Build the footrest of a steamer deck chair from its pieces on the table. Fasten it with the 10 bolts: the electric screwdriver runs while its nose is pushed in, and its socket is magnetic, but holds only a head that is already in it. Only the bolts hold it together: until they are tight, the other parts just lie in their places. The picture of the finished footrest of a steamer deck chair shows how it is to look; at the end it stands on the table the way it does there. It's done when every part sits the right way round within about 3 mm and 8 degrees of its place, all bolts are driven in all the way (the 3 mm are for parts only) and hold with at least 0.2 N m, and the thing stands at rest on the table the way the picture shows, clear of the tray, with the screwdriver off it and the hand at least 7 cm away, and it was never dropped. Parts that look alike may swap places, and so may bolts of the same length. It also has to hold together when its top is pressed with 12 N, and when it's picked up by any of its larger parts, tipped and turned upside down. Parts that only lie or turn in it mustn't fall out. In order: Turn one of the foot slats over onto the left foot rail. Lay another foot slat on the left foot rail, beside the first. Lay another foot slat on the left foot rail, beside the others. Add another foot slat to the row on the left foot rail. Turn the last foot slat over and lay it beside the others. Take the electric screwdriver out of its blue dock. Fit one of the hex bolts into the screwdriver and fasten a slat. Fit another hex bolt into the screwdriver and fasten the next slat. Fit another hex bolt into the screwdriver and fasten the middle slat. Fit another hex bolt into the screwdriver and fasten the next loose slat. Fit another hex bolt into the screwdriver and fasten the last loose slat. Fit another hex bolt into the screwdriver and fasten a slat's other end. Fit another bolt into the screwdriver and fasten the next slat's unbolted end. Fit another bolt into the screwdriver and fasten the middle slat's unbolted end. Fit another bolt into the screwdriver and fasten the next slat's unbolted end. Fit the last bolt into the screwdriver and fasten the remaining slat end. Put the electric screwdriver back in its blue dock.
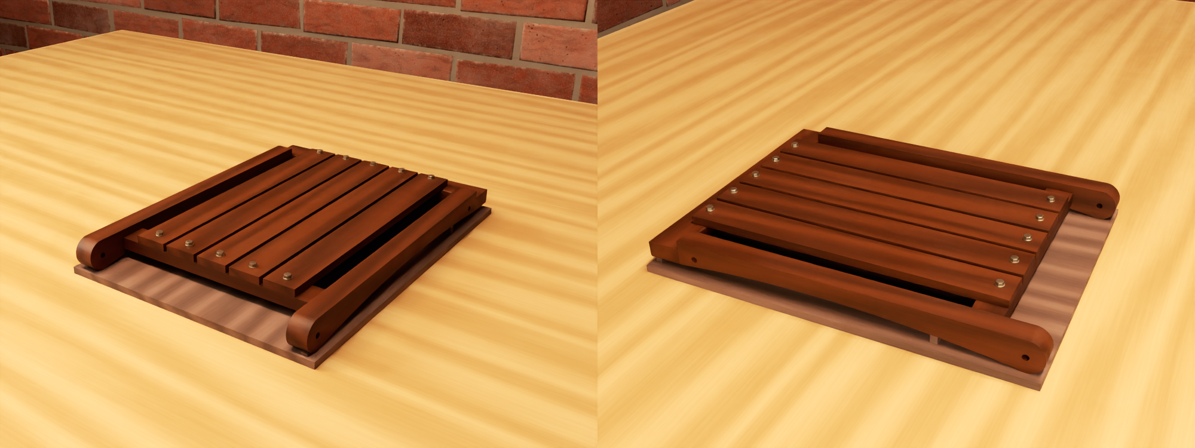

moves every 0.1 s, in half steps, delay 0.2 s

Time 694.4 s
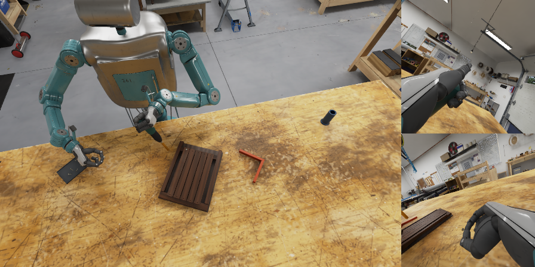C557 R386714357589543515516499401000t518538606i520551608m507543569e305696438 L426660360417510445450532581000t565405580i521468569m505471566e507700437

R568494507506506464500 L461474494512522514500e494480461
R568494507504506464500 L461474494512522516500
R568494505504506466500 L463476492512520516500e489482466
R568494505506506466500 L463476492510520516500
R566494507506506466500 L461478492509520518500
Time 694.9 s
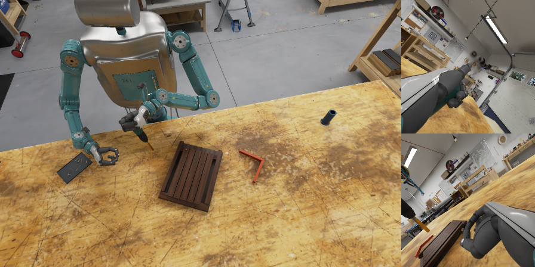C557 R405711359599511511511499401000t518538606i520551608m507543569e323709442 L415653359407502464464515592000t565405580i521468569m505471566e504696428

R560494508503506470500 L465484492510516516500
R550490504502504474500e566518515 L472490495508512511500e486492484
R538486502503502480500 L482496497505508507500
R528486503502502486500e524504500 L490502498504506503500
R518488503501502492500 L496502499
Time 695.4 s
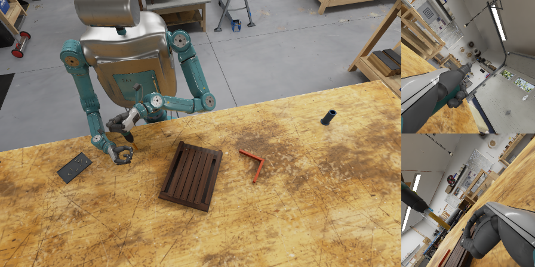C557 R420708360598484506507500400000t518538606i520551608m507543569e342715446 L406649358403490477477504597000t565405580i521468569m505471566e499694423

R508490501
R504492501
hold
hold
hold
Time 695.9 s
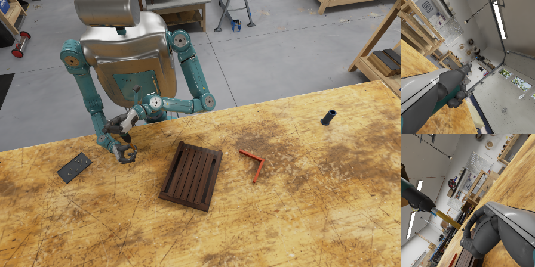C557 R424705360598479505506501400000t518538606i520551608m507543569e343716446 L406649357403489479479502598000t565405580i521468569m505471566e500694423

L500500500498500498500
hold
hold
L500498502
hold
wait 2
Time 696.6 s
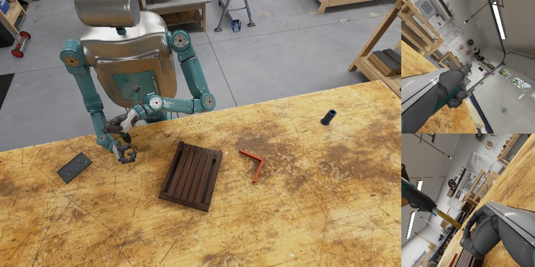C557 R424705360598479505506501400000t518538606i520551608m507543569e343716446 L406649357403490479479503598000t565405580i521468569m505471566e500694423

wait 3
Rt500502499
hold
hold
Rt500501500
hold
hold
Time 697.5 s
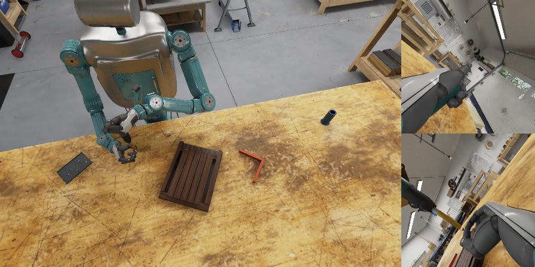C557 R424705360598479505506501400000t518538606i520551608m507543569e343716446 L406649357403490479479503598000t565405580i521468569m505471566e500694423

Rt500502499
hold
hold
Rt500501499
hold
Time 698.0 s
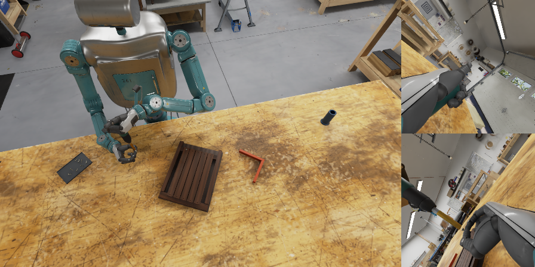C557 R424705360598479505506501400000t518538606i520551608m507543569e343716446 L406649357403490479479503598000t565405580i521468569m505471566e500694423

hold
hold
hold
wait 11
Ri499499499
hold
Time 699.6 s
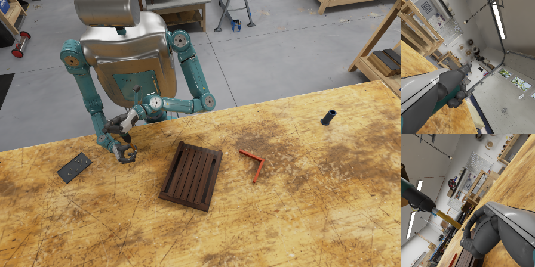C557 R424705360598479505506501400000t518538606i520551608m507543569e343716446 L406649357403490479479503598000t565405580i521468569m505471566e500694423

Ri500499499
hold
hold
hold
hold
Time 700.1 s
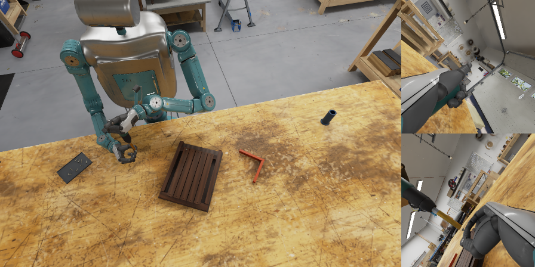C557 R424705360598479505506501400000t518538606i519551608m507543569e343716446 L406649357403490479479503598000t565405580i521468569m505471566e500694423

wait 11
R498500502500498500500t500503499i500498499
R493498503500486500500t501505498i501496497m500500499
R491496503500478500500t501506498i501495497m500500497
R494498501500484500500
R498498500t501506497m500500497
Rm500500497
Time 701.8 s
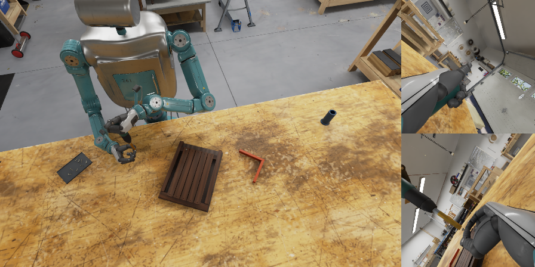C557 R423705361597479515516501401000t518539606i520551608m507543567e340715442 L406649357403490479479503598000t565405580i521468569m505471566e500694423

Rm500501498
Rm500501498
hold
Rm500501499
hold
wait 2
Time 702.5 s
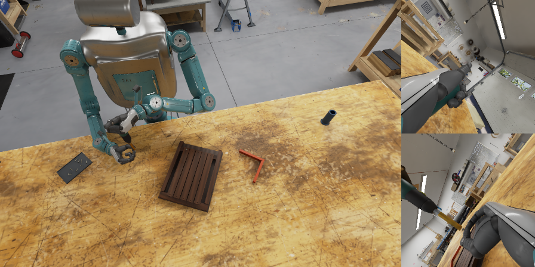C557 R422705361596479516517501401000t518539606i519551608m507545563e340715441 L406649357403490479479503598000t565405580i521468569m505471566e500694423

hold
Ri501494496
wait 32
R500500502500498500500
R500500500500496500500
R500500500500496500500
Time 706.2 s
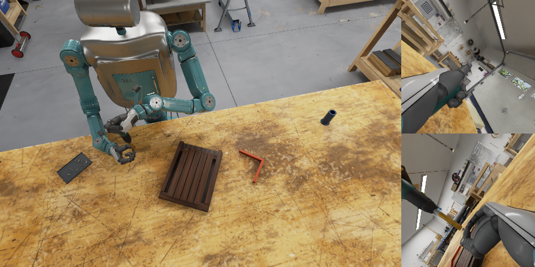C557 R422705361596479516517501401000t518539606i519551608m507545563e340714441 L406649357403490479479503598000t565405580i521468569m505471566e500694423

R500498500500496500500
hold
R500498500
R500498500
R500496500
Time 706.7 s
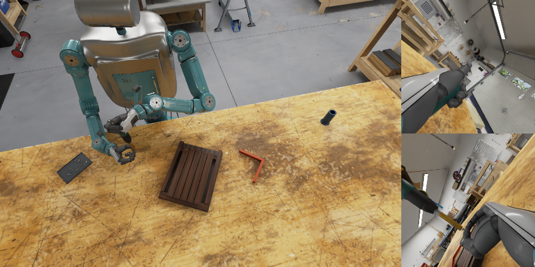C557 R422704361596479519520501402000t518539606i519551608m507545563e340714440 L406649357403490479479503598000t565405580i521468569m505471566e500694423

R500496500
R500496500
R500496500
R500496500
hold
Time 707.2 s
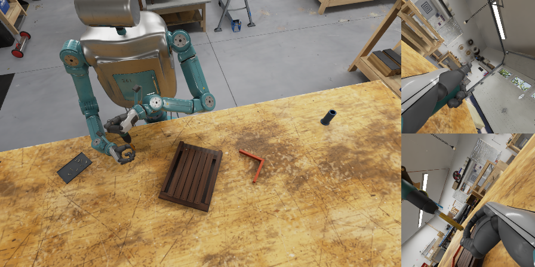C557 R422704361596479519520501402000t518539606i519551608m507545563e339714440 L406649357403490479479503598000t565405580i521468569m505471566e500694423

hold
hold
hold
R502498500500494500500
R502500498500480500500
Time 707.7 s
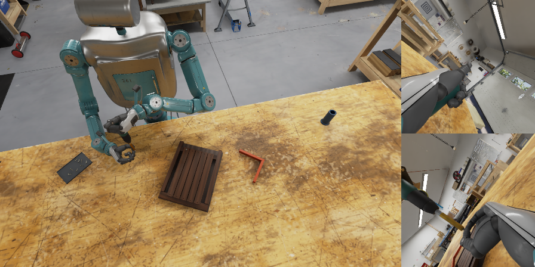C557 R422703361596479519520501402000t518539606i519551608m507545563e339714440 L406649357403490479479504598000t565405580i521468569m505471566e500694423

R500502498500484500500t500505497
R498502500500508500500
R499500504500526500500 L500496502500500500500
R499500506500532500500 L500496502
R498500502500526500500
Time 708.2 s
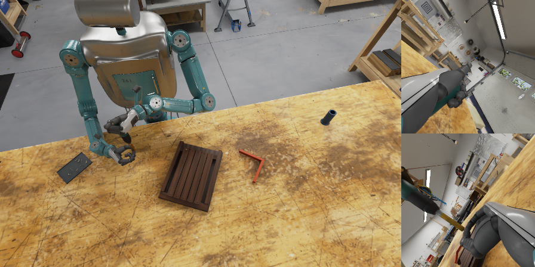C557 R423703361595479521522501402000t518539606i519551608m507545563e340714440 L406649357403490479479503598000t565405580i521468569m505471566e500694423

R498500500500514500500
R500500500
hold
hold
Rt500505498
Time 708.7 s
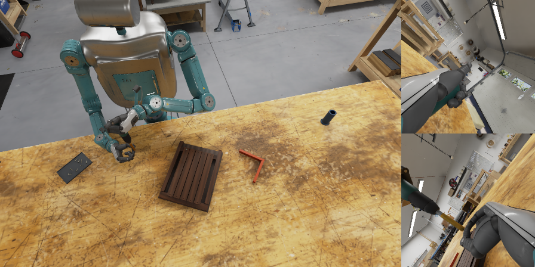C557 R422703361597479507507501400000t518539606i519551608m507545563e342715445 L406649357403489479479503598000t565405580i521468569m505471566e499694423

Rt500504498i501495497
Rt500503498i501496497
R500506500t500503499
R500510500i501497498m500500501
R500510502m500499502
Rt500502499
Rm500499502
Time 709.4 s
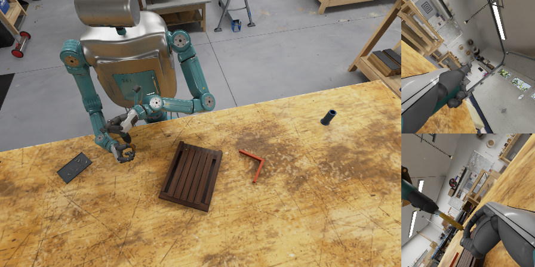C557 R422704361597479507507500400000t518539606i520551608m507545563e342715446 L406649357403489479479503598000t565405580i521468569m505471566e499694423

hold
Ri500497498
Rt500501499i500498499
R500500500t500501500i500499500
Rt500499500i500501500
Rt500498500i500502500
Rt500497500i500503500
Rt500495500i499508500m500500503
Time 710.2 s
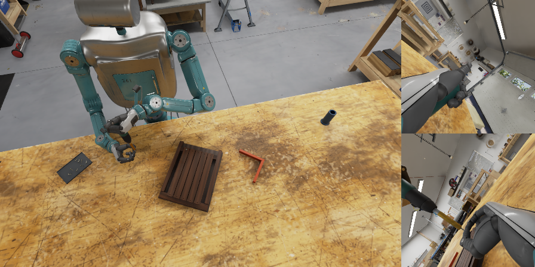C557 R422705361597479507507501400000t518538607i520551608m507544566e343715446 L406649357403489479479503598000t565405580i521468569m505471566e499694423

Rt500497500m500500506
Rt500499500m500500506
Rm500500505
hold
hold
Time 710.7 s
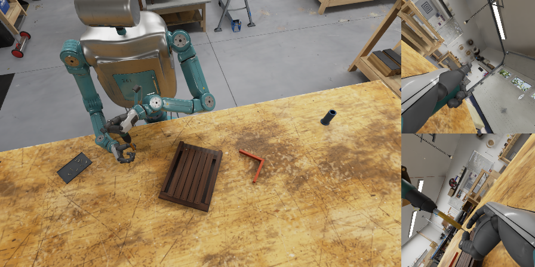C557 R422705361597479507507501400003t518534607i519559608m507544572e343715446 L406649357403489479479503598000t565405580i521468569m505471566e499694423

hold
hold
hold
hold
hold
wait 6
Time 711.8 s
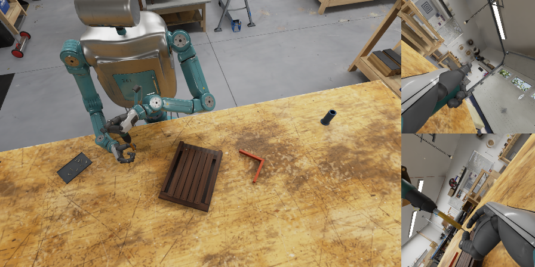C557 R422705361597479507507501400003t518534607i519560608m507544574e343715446 L406649357403489479479503598000t565405580i521468569m505471566e499694423

hold
hold
hold
hold
hold
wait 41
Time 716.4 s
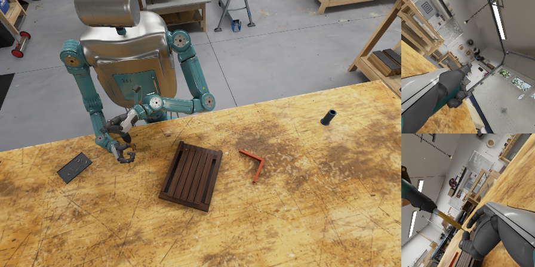C557 R422705361597479507507501400003t518534607i519560608m507544574e343715446 L406649357403489479479503598000t565405580i521468569m505471566e499694423

hold
hold
hold
hold
hold
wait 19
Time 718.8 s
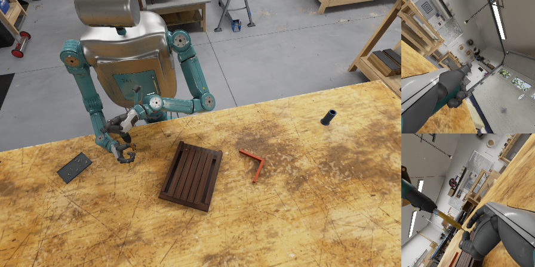C557 R422705361597479507507501400003t518534607i519560608m507544574e343715446 L406649357403489479479503598000t565405580i521468569m505471566e499694423

hold
hold
hold
hold
hold
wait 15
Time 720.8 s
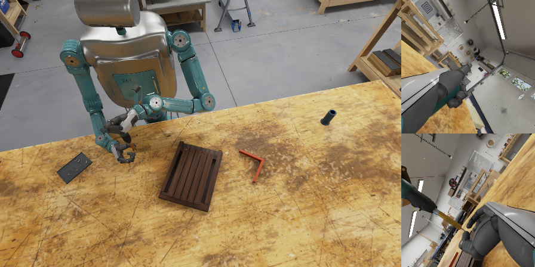C557 R422705361597479507507501400003t518534607i519560608m507544574e343715446 L406649357403489479479503598000t565405580i521468569m505471566e499694423

hold
hold
hold
hold
hold
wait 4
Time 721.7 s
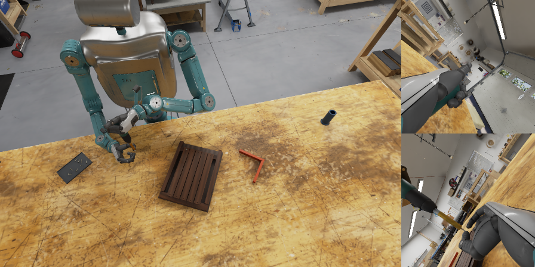C557 R422705361597479507507501400003t518534607i519560608m507544574e343715446 L406649357403489479479503598000t565405580i521468569m505471566e499694423

hold
hold
hold
hold
hold
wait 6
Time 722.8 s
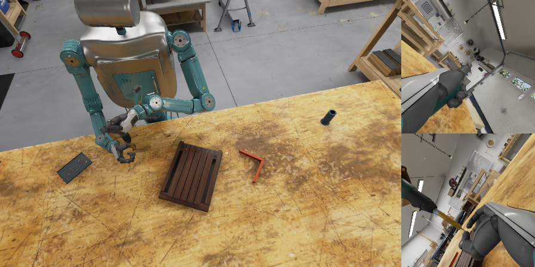C557 R422705361597479507507501400003t518534607i519560608m507544574e343715446 L406649357403489479479503598000t565405580i521468569m505471566e499694423

hold
hold
hold
hold
hold
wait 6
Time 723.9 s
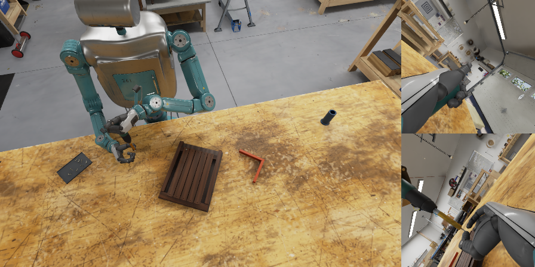C557 R422705361597479507507501400003t518534607i519560608m507544574e343715446 L406649357403489479479503598000t565405580i521468568m505471566e499694423

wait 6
L500498500
R494504499 L502494500
R486508500500500502500 L504488501500498498500
R477510502497496508500 L514488502500496498500
R470510507492490513500 L524492504500492498500
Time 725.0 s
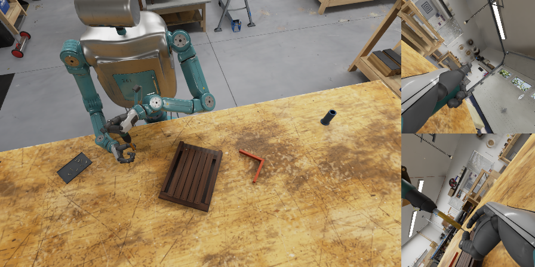C557 R422706361597479507507501400003t518534607i519560608m507544574e342715446 L406648357403489479479503598000t565405580i521468568m505471566e500694422

R469506513486484522500 L537500506500490498500
R470502519483480532500e422474467 L545508507500488500500e526510529
R468498521483478542500 L551514508500486500500
R465498518486480550500 L554516507500484498500
R460498510491488553500 L554518507500484498500
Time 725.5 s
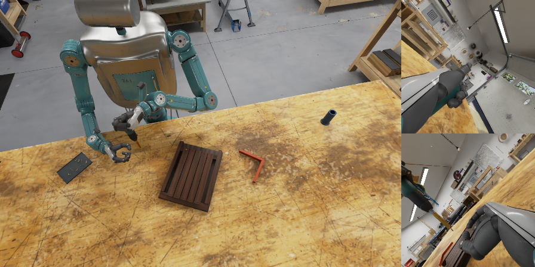C557 R414708365598500520520493402003t518534607i519560608m507544574e325710440 L415649358405489471470503595000t565405580i521468568m505471566e504696429

R453502502499498555500 L554518507498486498500
R442506496505506556500e422424467 L554518507498486498500e525512545
R433508491507514556500 L554520507500486500500e523510544
R430512484510524552500 L552518506500486500500
R426514480512530549500 L552518506500484498500
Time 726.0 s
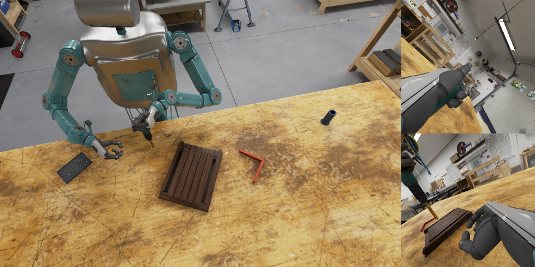C557 R401711366585547525526504403003t518534607i519560608m507544574e302691430 L430653359410490458457504590000t565405580i521468568m505471566e510700441

R420516479513534547500 L552518506500484498500e517506545
R418518478513538545500 L554520507500484500500
R418520480512542540500 L554518507500486500500
R418524482512546538500 L552518506500486498500e513504543
R417526484510548536500 L552518506500484498500
